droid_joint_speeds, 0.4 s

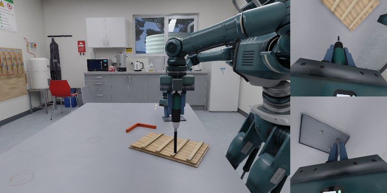R joints 86 47 -122 88 -92 55 -95, 468 -292 31, 0 0 -100, 68 73 0, 8. L joints 114 57 -122 99 -79 77 -54, 468 321 233, 0 0 -100, -100 1 0, 30. Torso joints 425. Base. Camera 529 948 404, 7 -98 -19, -100 -7 -1

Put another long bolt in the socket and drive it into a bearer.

[-0.08, -0.05, -0.01, -0.06, -0.04, -0.07, 0.03, 0.92, 0.00, 0.00, 0.00, 0.00, 0.00, 0.00, 0.00, 1.00, 0.000, 0.000, 0.000, 0.000]
